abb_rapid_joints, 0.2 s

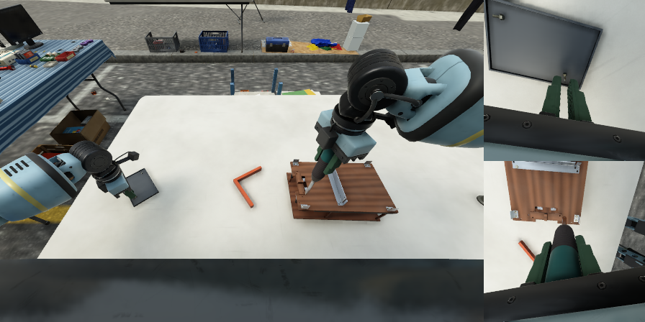R joints 109 48 -81 118 -87 98 -35, 422 -205 264, 0 -1 -100, -96 -27 0, 33. L joints 64 62 -60 96 68 -80 161, 456 403 40, 0 0 -100, -76 -65 0, 11. Torso joints 455. Base. Camera 160 0 604, 62 0 -78, 0 -100 0
T_ROB_R: MoveAbsJ [109.1,48.0,-80.9,118.3,-87.3,98.0,-35.0], vmax, fine, tool0;
T_ROB_R: g_MoveTo 32.6;
T_ROB_L: MoveAbsJ [63.7,61.5,-59.5,96.3,67.9,-80.4,161.4], vmax, fine, tool0;
T_ROB_L: g_MoveTo 11.3;
Set_torso [455.1];
Set_base [0.0,0.0,0.0];

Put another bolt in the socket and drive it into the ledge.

T_ROB_R: MoveAbsJ [108.8,48.3,-80.9,119.4,-87.4,97.8,-34.1], vmax, fine, tool0;
T_ROB_R: g_MoveTo 0.0;
T_ROB_L: g_MoveTo 11.9;
